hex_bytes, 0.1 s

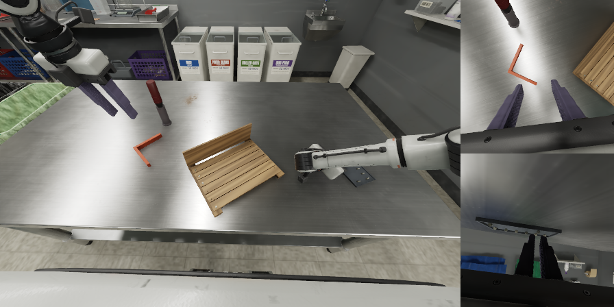R 453 498 372, 84 42 34, -38 0 93, 11. L -316 272 377, 5 98 20, 98 -1 -20, 56. Base. Head 2 51. Camera 527, 0 78 63, 100 0 0

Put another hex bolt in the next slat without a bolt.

82880181E800800800EAE8008008008008008008FC800800800800800
